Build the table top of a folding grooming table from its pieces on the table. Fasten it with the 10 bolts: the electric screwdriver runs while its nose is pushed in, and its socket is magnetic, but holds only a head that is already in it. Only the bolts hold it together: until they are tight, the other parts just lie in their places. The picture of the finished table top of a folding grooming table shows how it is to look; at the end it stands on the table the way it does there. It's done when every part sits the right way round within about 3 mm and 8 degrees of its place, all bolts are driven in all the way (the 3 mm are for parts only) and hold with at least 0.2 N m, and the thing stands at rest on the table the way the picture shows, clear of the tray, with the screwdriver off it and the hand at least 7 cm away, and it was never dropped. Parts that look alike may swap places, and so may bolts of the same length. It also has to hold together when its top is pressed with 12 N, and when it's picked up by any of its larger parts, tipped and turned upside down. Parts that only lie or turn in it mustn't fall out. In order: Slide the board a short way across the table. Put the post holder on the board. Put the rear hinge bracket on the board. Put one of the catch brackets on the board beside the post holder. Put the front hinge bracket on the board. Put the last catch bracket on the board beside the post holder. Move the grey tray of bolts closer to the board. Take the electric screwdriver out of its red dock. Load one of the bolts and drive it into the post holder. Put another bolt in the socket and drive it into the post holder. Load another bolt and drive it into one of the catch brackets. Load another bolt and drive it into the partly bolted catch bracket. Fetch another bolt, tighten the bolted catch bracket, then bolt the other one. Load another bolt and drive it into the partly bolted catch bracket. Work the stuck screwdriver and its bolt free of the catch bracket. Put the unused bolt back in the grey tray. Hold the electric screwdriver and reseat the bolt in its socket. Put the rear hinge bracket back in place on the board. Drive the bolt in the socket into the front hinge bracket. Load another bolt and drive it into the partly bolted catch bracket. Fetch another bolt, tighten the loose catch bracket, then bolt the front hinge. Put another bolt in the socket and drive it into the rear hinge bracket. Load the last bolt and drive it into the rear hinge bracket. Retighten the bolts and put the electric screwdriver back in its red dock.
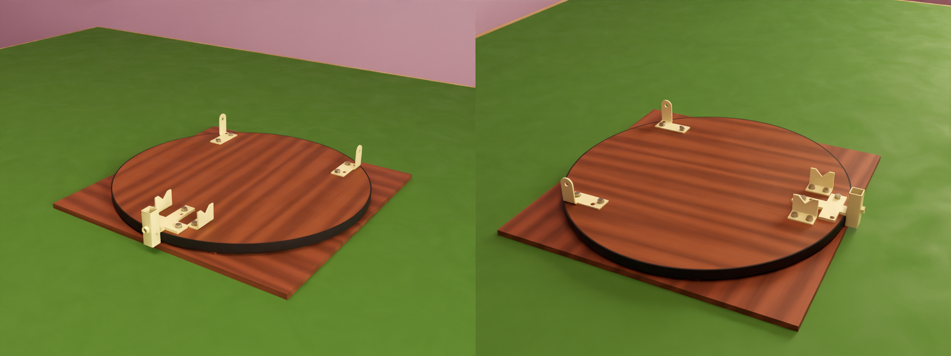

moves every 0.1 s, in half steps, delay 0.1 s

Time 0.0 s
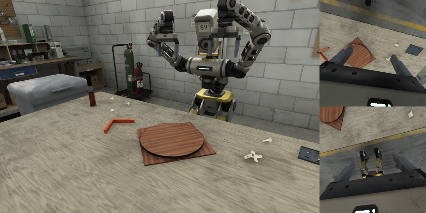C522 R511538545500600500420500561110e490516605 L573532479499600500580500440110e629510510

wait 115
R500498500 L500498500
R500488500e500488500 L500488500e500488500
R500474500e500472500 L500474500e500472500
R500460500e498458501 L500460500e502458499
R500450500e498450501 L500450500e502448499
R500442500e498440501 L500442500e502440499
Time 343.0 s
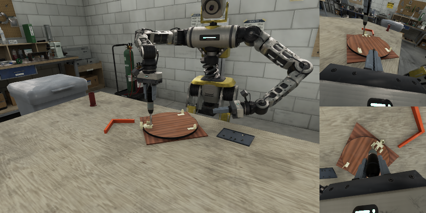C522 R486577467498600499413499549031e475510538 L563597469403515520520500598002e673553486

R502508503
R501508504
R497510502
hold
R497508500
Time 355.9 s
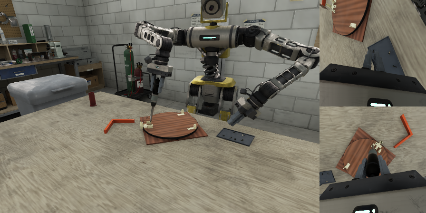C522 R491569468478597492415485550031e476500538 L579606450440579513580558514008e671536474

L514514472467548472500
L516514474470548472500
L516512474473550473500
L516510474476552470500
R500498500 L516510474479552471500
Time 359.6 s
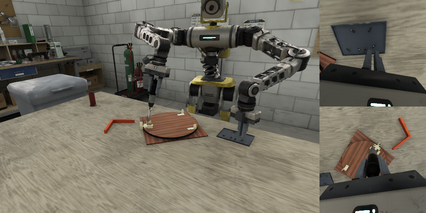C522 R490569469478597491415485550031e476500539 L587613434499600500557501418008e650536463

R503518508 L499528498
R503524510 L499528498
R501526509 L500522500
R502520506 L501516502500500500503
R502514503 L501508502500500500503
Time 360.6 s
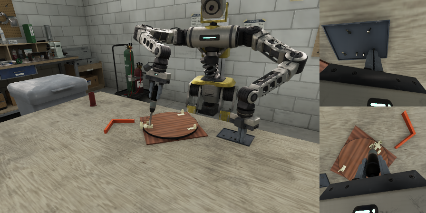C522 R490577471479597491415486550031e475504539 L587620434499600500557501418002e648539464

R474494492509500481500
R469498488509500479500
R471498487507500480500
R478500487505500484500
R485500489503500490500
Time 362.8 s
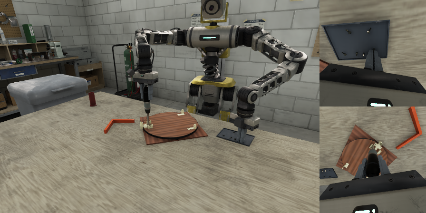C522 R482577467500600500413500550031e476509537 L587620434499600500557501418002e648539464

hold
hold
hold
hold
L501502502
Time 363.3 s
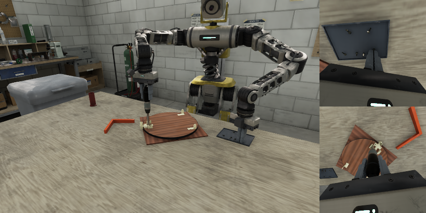C522 R482577467500600500413500550031e476509537 L587620434499600500557501418002e648539464

R500500500 L501498502
R500502500 L501490502
R500504500 L500476503
R502506499 L498468504501494504500
R502508499 L496466508503486508500
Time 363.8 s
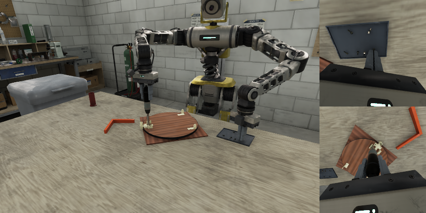C522 R482577467500600500413500550031e476510537 L587617435499600500558501418002e649538464

R502508499 L494470512506476515500
R502508499 L489476518511462522500
L487486522513452525500
R502508499 L484490526516448528500
L483490527520448530500e543496518
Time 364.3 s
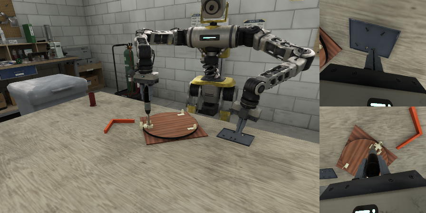C522 R482577466500600500413500550031e476510537 L584611439480598505579519441002e656536466

R500508500 L484490529524448530500
Re498498501 L486490528527448530500
R501508502 L484490526531448529500e535502524
R500508503e497500502 L484490526533450528500
R498510501 L486492528536454526500e531510522
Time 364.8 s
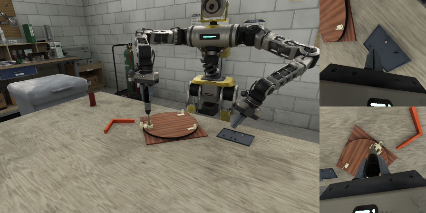C522 R482578466499600500413500550031e476510537 L580608447451586511586550492002e667535471

Re500500500 L486486525539456526500
R497510500 L486490528542458527500
R497508500 L486484525543460525500
L487488529548462525500
R500510500 L487488527549464523500
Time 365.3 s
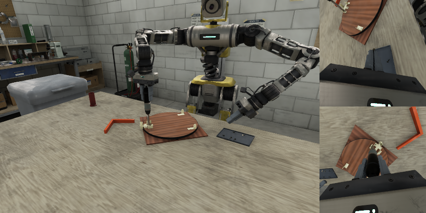C522 R482578466500600500413500550031e476510537 L577604454427566516565561545002e673537477

L489486525549468523500
L489486525552470524500
R500510500 L490484527555474524500
L488484528556476523500
L487484527558480522500
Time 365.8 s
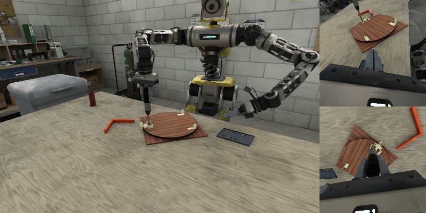C522 R482578466500600500413500550031e476510537 L574600461410540519536539585002e677542483

R498510501 L483486525555484522500
L479488523549488519500
L471490521537492513500
R500510500 L465492516521494509500e488522497
L464494512511498505500
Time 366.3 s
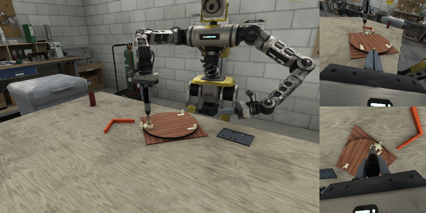C522 R482578466500600500413500550031e476510537 L568597468403516520521503598002e675550487

R499510498 L471496504
L482498503
L491502501
hold
L500500500
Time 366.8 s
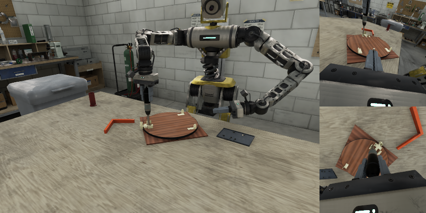C522 R482578466500600500413500550031e476511537 L563596469403515520520500598002e673553486

hold
hold
hold
hold
hold
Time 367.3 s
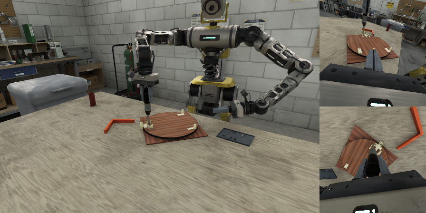C522 R482578466500600500413500550031e476511537 L563596469403515520520501598002e673552486

R498506501
R498504501
R498500501
R500500500
R500500500
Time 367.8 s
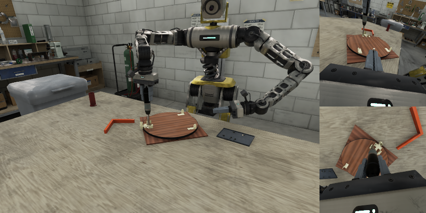C522 R482578466500600500413500550031e476510537 L563596469403515520520500598002e673552486

R500498500
hold
hold
hold
hold
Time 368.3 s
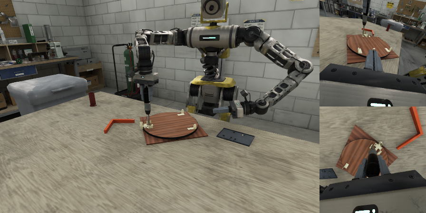C522 R482578466500600500413500550031e476510537 L563596469403515520520500598002e673552486

hold
hold
hold
hold
hold
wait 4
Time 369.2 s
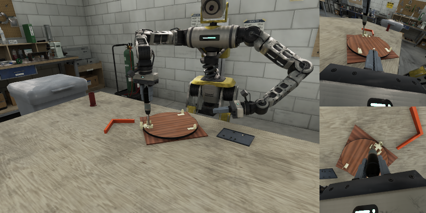C522 R482578466500600500413500550031e476510537 L563596469403515520520500598002e673552486

hold
hold
R498500501
hold
R498504501
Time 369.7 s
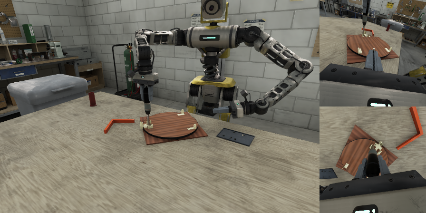C522 R482578466500600500413500550031e476510537 L563596469403515520520500598002e673552486

R500506500
R500510500
R498512501
hold
hold
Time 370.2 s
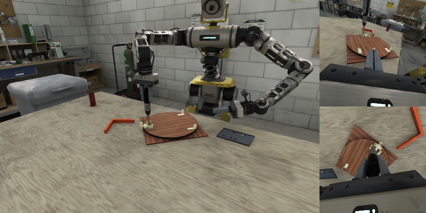C522 R482578466500600500413500550031e476511537 L563596469403515520520501598002e673552486

R498510501
hold
hold
R500510500
hold
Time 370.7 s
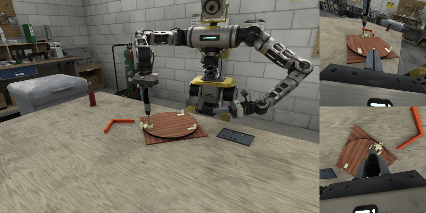C522 R482579466500600500413500549031e476511537 L563596469403515520520500598002e673552486

hold
hold
hold
hold
hold
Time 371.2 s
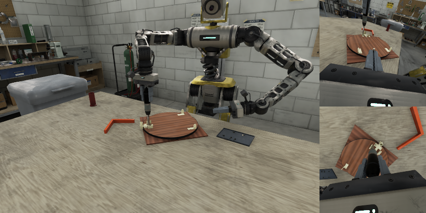C522 R482579466500600500413500550031e476511537 L563596469403515520520501598002e673552486

hold
hold
hold
hold
R500508500
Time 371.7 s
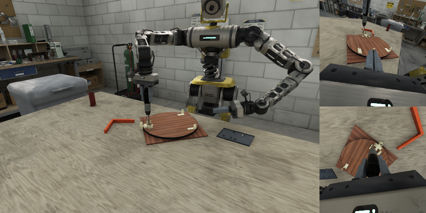C522 R482579466500600500413500550031e476511537 L563596469403515520520501598002e673552486

R500506500
R500504500
R500502500
R500500500
R498500501
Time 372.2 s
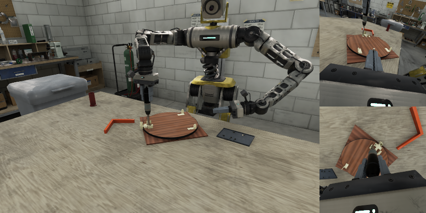C522 R482578466500600500413500550031e476511537 L563596469403515520520500598002e673552486

hold
hold
hold
hold
hold
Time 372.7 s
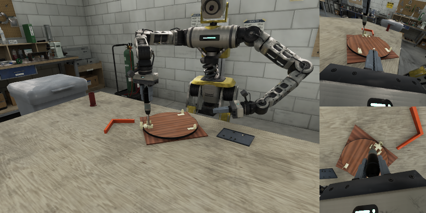C522 R482578466500600500413500550031e476510537 L563596469403515520520500598002e673552486

hold
hold
R500500500
Re503494498
Le500502503
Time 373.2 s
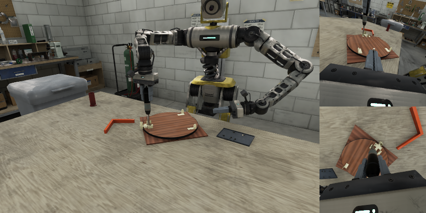C522 R482578466500600500413500550031e476510537 L563596469403515520520500598002e673552486

Re502498499
Le496494501
hold
hold
hold
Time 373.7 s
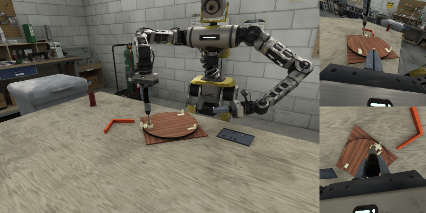C522 R482578466500600500413500550031e476508537 L563596469403515520520501598002e673552486

hold
R500498500
R500496500
R504490502
R508484501
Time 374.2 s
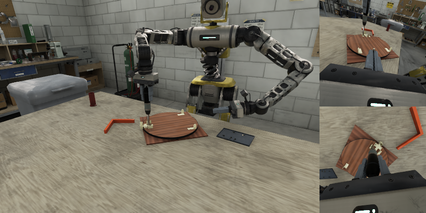C522 R482578466500600500413500550031e476508537 L563596469403515520520500598002e673552486

R512482503
R515492504
R512502503
R510506503
R506508501
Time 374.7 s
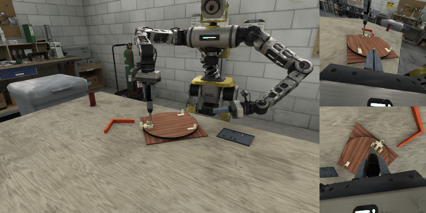C522 R485576467500600500413500550031e476507537 L563596469403515520520500598002e673552486

R503508500
R502510499
R502514499
R500514500
R498514501
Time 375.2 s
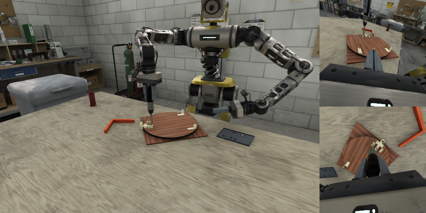C522 R486577467500600500413500550031e476508537 L563596469403515520520501598002e673552486

hold
R498512501
hold
R498512501
hold
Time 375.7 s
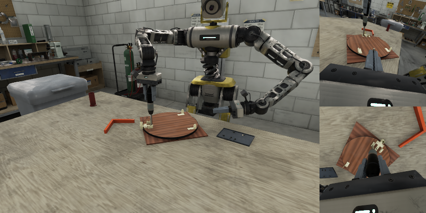C522 R486578467500600500413500550031e476508537 L563596469403515520520501598002e673552486

R498512501
hold
hold
hold
hold
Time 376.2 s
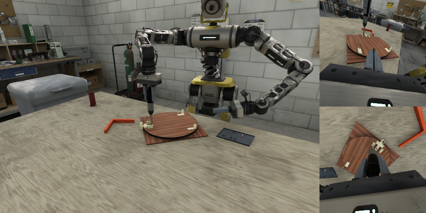C522 R486578467500600500413500550031e476508537 L563596469403515520520501598002e673552486

hold
hold
hold
hold
hold
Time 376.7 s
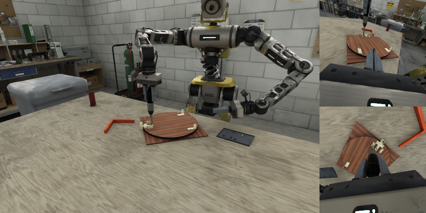C522 R486579467500600500413500550031e476508537 L563596469403515520520501598002e673552486

hold
hold
hold
hold
hold
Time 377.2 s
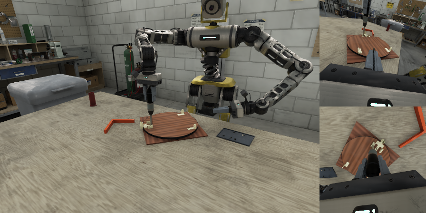C522 R486579467500600500413500549031e476508537 L563596469403515520520501598002e673552486

hold
R498508501
R498504501
R500500503
R500500503
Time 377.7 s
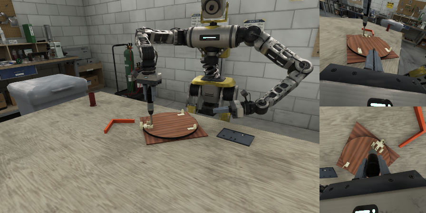C522 R485578467500600500413500550031e476508537 L563596469403515520520500598002e673552486

R500500503
hold
hold
hold
hold
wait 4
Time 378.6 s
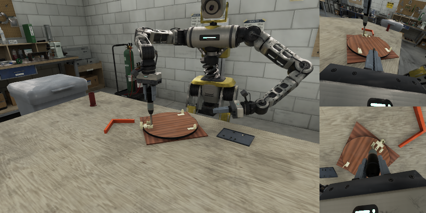C522 R485578467500600499413501550031e475508538 L563596469403515520520500598002e673552486

hold
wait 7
R500498500
R500494500
R503482500
R507464500 L500500500
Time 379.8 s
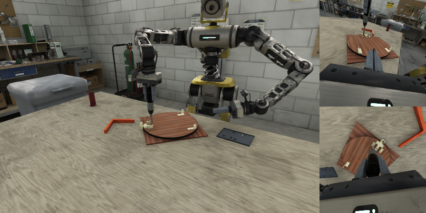C522 R485578467500600499413501550031e476508538 L563596469403515520520500598002e673552486

R520450500
R539450499
R562456500
R581462503
R592468504
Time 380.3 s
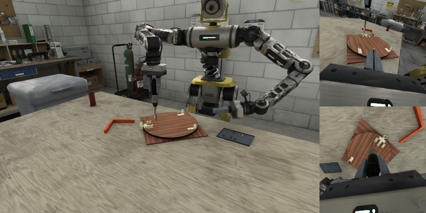C522 R493567467500600500413500550031e477502537 L563596469403515520520500598002e673552486

R597470504
R598470503
R597470501
R597470501
R597470501
